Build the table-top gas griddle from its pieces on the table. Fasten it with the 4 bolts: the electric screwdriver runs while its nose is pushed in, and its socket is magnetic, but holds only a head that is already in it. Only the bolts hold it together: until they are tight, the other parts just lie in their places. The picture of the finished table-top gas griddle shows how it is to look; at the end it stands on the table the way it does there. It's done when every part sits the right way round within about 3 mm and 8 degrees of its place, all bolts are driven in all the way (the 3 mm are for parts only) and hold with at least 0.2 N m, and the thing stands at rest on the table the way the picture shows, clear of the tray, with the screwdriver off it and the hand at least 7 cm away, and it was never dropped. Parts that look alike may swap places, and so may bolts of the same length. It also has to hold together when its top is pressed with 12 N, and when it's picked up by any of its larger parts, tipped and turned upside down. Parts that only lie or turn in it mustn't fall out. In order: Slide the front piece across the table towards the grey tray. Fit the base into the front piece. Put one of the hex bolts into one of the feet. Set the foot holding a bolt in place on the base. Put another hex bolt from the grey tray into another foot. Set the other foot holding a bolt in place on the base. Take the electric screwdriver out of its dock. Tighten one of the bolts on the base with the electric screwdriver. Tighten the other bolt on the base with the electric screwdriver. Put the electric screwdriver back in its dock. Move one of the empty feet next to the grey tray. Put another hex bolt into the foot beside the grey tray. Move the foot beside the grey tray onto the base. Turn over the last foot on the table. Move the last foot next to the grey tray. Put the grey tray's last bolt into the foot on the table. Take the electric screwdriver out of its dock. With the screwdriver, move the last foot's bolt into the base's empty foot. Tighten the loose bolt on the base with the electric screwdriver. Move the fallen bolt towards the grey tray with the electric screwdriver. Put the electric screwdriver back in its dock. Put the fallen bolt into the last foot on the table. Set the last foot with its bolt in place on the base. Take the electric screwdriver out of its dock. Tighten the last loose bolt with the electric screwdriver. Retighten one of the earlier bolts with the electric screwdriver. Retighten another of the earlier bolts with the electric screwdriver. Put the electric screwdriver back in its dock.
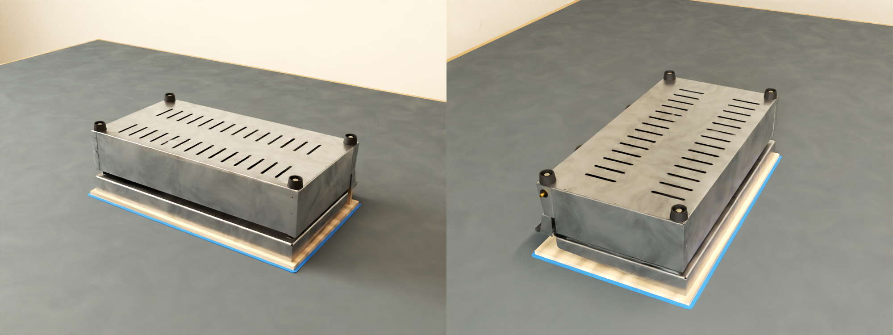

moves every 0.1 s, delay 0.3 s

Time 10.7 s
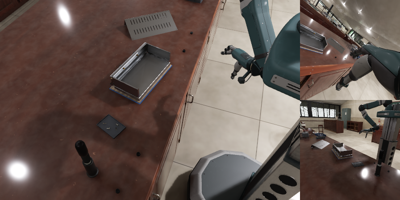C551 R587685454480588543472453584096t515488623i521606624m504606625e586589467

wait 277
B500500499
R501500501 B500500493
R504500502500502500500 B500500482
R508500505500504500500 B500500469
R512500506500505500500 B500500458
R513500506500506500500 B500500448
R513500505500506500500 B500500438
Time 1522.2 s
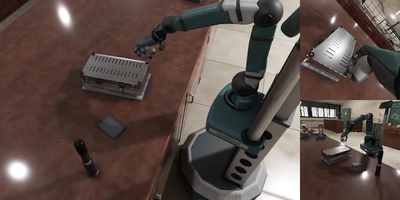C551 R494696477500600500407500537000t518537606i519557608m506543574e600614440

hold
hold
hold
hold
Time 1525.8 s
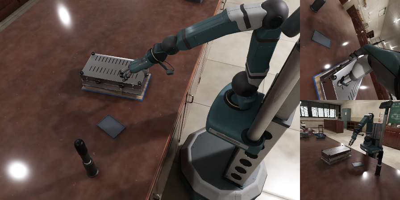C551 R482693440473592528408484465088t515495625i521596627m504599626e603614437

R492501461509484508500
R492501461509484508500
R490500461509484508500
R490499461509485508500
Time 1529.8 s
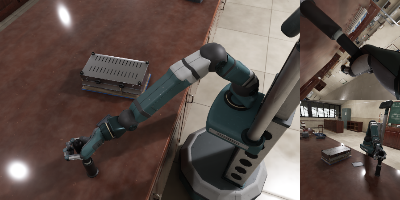C551 R427689355402512517484509402000t532552614i520539576m505541580e553637411

Rt500506496i500507487m500501488
R500497501t501502499i501507485m500502487
R500488501t500503498i501508486m500503486
R499477500t499503498i501509485m500504486
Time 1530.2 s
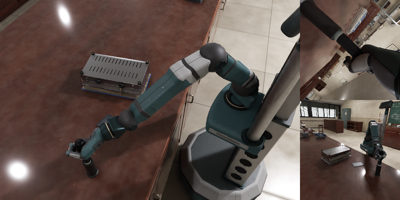C551 R428689355402512517484509402000t534561605i520537574m505538575e553637411

R500468500i501510485m501504485
R500464500i501510484m501505484
R500462500m501506484
R500461500m500507484
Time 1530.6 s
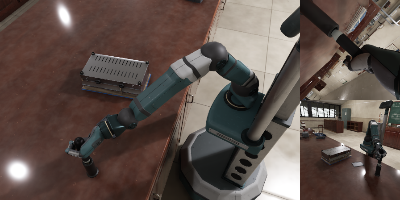C551 R427683355402512517484509402000t535562604i520537573m505537574e555635412

R501462500i501510484m500507483
R501464500499500499500
R501471500i501510484
R500480499m500507483
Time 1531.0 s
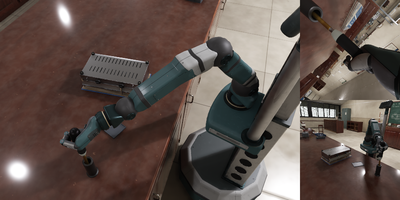C551 R427668355402511517484509402000t535562604i520536572m505536573e559632413

R500489500i501511484m501507482
hold
Ri502511483
hold
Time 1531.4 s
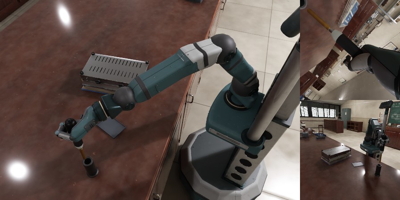C551 R427658355402512517484509402000t535562604i520536572m505536572e560631414

hold
R501499500500500499500i501511484
Rm500508482
hold
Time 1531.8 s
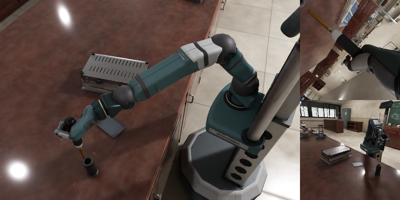C551 R427658355402512517484509402000t535562604i520535571m506535571e560631414

hold
hold
hold
hold
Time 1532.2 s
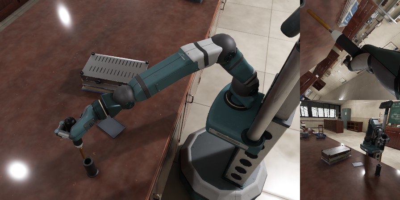C551 R427658355402512517484509402000t535562604i520535571m505535571e560631414

hold
hold
hold
hold
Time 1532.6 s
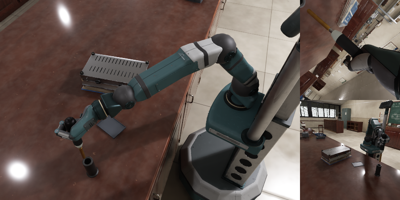C551 R427658355402512517484509402000t535562604i520535571m505535571e560631414

hold
Ri502511483
hold
Rm501508482
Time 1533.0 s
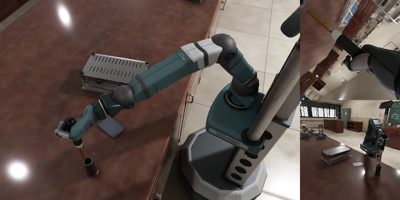C551 R427658355402512517484509402000t535562604i520535571m505535571e560631414

hold
hold
Ri501511484
hold
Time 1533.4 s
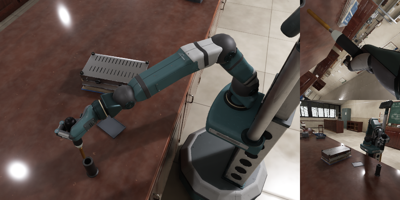C551 R427658355402512517484509402000t535561604i520535571m506535571e560631414

hold
hold
hold
hold
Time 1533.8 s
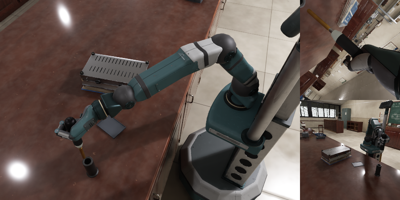C551 R427658355402512517484509402000t535561604i520535571m506535571e560631414

hold
hold
hold
hold
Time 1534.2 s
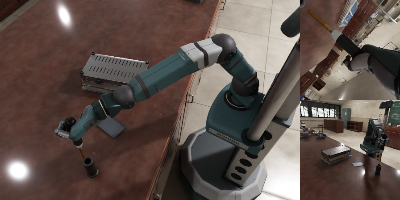C551 R427658355402512517484509402000t535561604i520535571m506535571e560631414

hold
hold
hold
hold
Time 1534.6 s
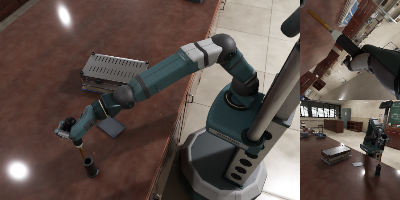C551 R427658355402512517484509402000t535561604i520535571m506535571e560631414

hold
hold
hold
hold
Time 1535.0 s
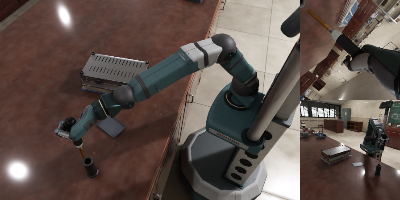C551 R427658355402512517484509402000t535561604i520535571m506535571e560631414

hold
Rm500508483
hold
hold
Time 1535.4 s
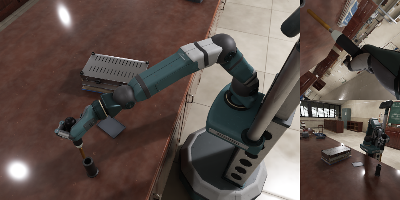C551 R427658355402512517484509402000t535561604i520535571m506535571e560631414

hold
hold
hold
hold
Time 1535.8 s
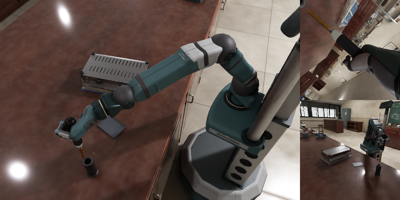C551 R427658355402512517484509402000t535561604i520535571m505535571e560631414

hold
hold
hold
Ri502512485
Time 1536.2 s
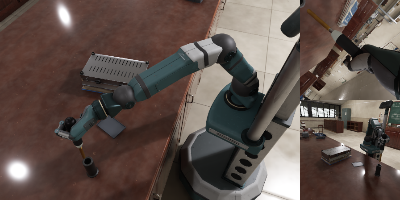C551 R427658355402512517484509402000t535561604i520535571m505535571e560631414

hold
hold
Rm501508483
hold
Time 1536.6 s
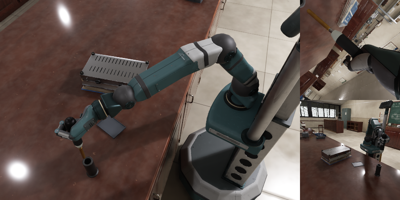C551 R427658355402512517484509402000t535561604i520535571m505535571e560631414

hold
hold
hold
Ri501511485
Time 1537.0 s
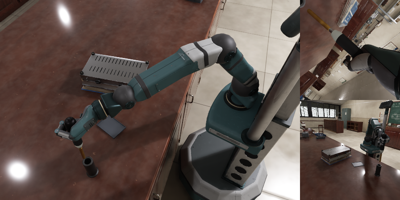C551 R427658355402512517484509402000t535561604i520535571m506535571e560631414

hold
hold
hold
hold
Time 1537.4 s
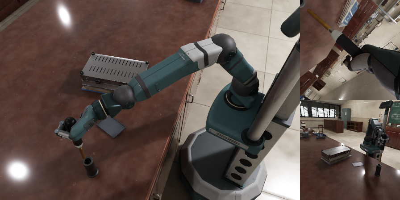C551 R427658355402512517484509402000t535561604i520535571m506535571e560631414

hold
hold
Rm500508483
hold
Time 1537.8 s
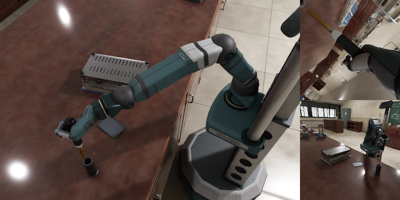C551 R427658355402512517484509402000t535561604i520535571m506535571e560631414

hold
hold
hold
hold
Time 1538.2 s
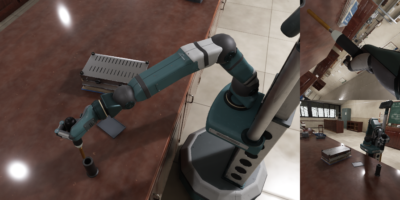C551 R427658355402512517484509402000t535561604i520535571m505535571e560631414

hold
hold
hold
hold
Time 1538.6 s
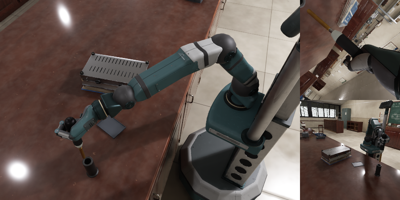C551 R427658355402512517484509402000t535561604i520535571m505535571e560631414

Rm501508483
hold
hold
hold
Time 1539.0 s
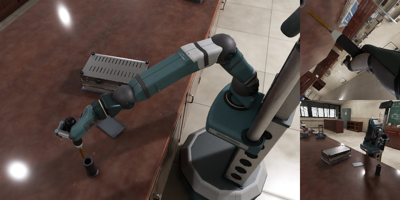C551 R427658355402512517484509402000t535561604i520535571m505535571e560631414

hold
hold
hold
hold
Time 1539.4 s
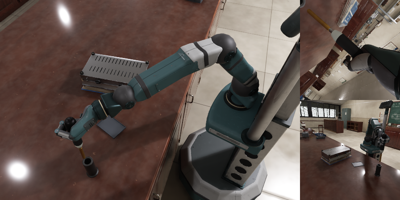C551 R427658355402512517484509402000t535561604i520535571m506535571e560631414

hold
hold
hold
hold
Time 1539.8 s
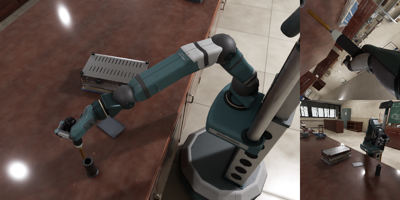C551 R427658355402512517484509402000t535561604i520535571m506535571e560631414

hold
hold
hold
hold
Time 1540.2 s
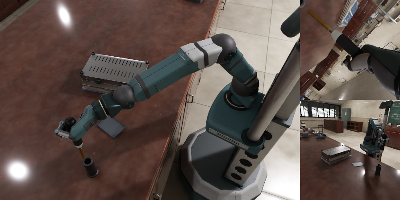C551 R427658355402512517484509402000t535561604i520535571m506535571e560631414

hold
hold
hold
hold
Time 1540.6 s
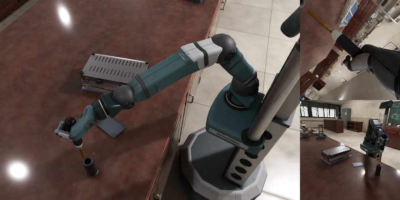C551 R427658355402512517484509402000t535561604i520535571m506535571e560631414

hold
hold
hold
hold
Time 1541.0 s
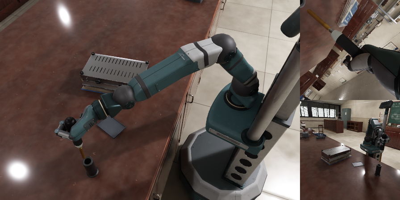C551 R427658355402512517484509402000t535561604i520535571m506535571e560631414

R502499504
R507499514500501499500
R512498525500503499500
R516498535500504499500m500508484
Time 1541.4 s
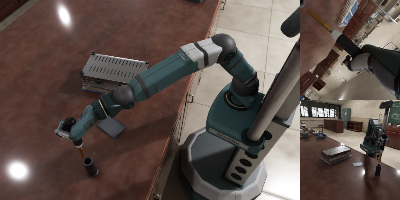C551 R427658355402512517484509402000t535561604i520535571m506535571e560630414

R518499542500505499500
R519499547500505499500
R520498549500506499500
R521498550501506499500
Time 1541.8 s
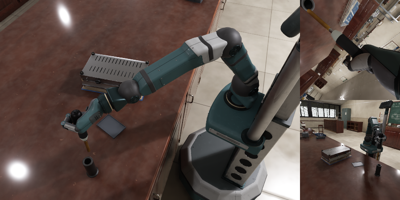C551 R432657366403512521480509402000t535561604i520535571m505535571e568624420

R520498551501507499500
R520499552500507499500
R520499552500508498500
R520499552500508498500
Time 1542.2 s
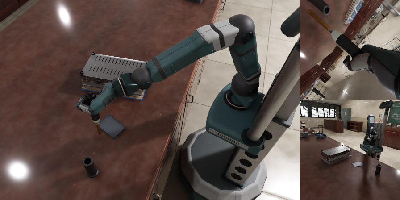C551 R441657385405512529472510404000t535561604i520535571m505535571e579619428

R520498552500508499500
R519498552500509499500
R519498551500509499500
R520500551500509498500
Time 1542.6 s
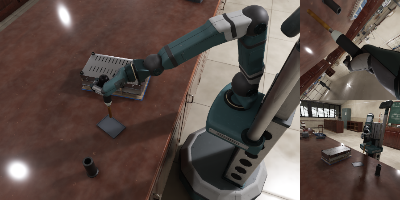C551 R450657406408512538463510408000t535561604i520535571m505535571e590615434

R521500551500509498500
R521499551500510499500
R520499551500510499500
R520499551500510499500
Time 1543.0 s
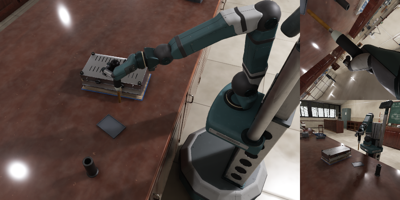C551 R459656428414513550451511414000t535561604i519535571m505535571e601614437

R520499551500511499500
R520498551500511499500
R520498552500512499500m501509484
R521498553500512499500
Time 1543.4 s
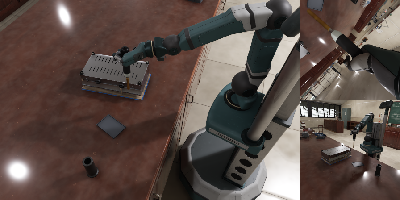C551 R468656448422512561440512421000t535561604i519535571m505535571e609614437

R521498553499512499500i502511485
R520498552499512499500
R520498552500512499500
R520499552500512499500
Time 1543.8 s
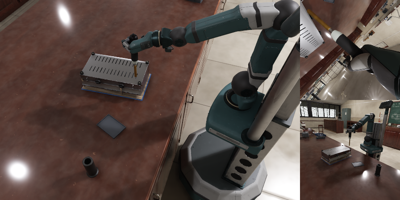C551 R477656469433513573428512431000t535561604i520535571m506535571e615614436

R519501550500512499500
R518501546499511499500
R514504536499509499500
R508510521
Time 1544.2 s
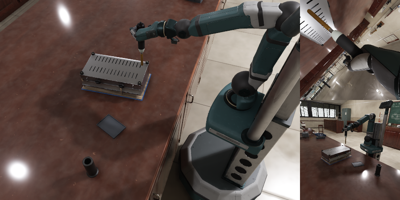C551 R484655486444513582419513442000t535561604i520535571m506534571e616615434

R503513510
R501508504
hold
hold
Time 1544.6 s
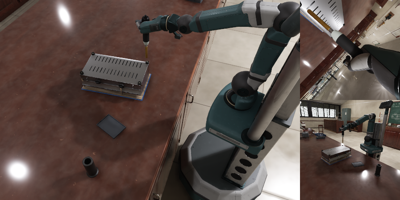C551 R488659498452513587414513450000t535561604i520535571m506534571e614614434

Rm500509484
hold
R501500500499500500500
hold
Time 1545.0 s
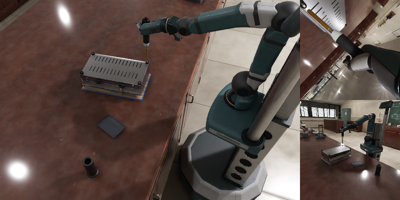C551 R489660499452513587414513451000t535561604i520535571m506534571e613614434

hold
hold
R500499499
Ri501511485
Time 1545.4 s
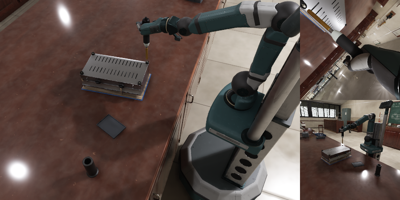C551 R489660499452513587414513451000t535561604i520535571m506534571e613614434

hold
R500499500
hold
hold
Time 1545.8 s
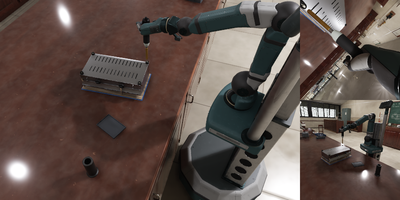C551 R489660498452513587414513451000t535561604i520535571m506534571e614614434

hold
hold
hold
hold
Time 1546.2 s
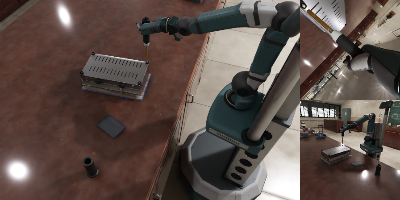C551 R489660499452513587414513451000t535561604i519535571m505534571e614614434

Rm500509485
hold
hold
hold
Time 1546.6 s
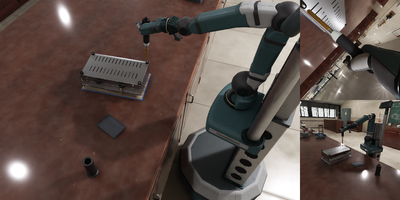C551 R489660499452513587414513451000t535561604i519535571m505534571e614614434

hold
hold
hold
hold
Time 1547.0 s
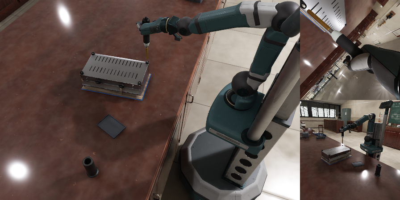C551 R489660499452513587414513451000t535561604i519535571m505534571e614614434

hold
hold
hold
hold
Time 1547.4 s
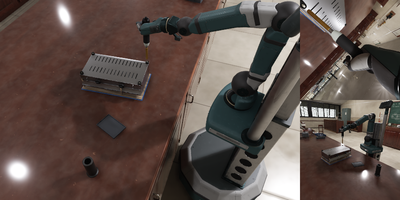C551 R489660499452513587414513451000t535561604i519535571m505535571e614614434

hold
hold
Ri502511485
hold
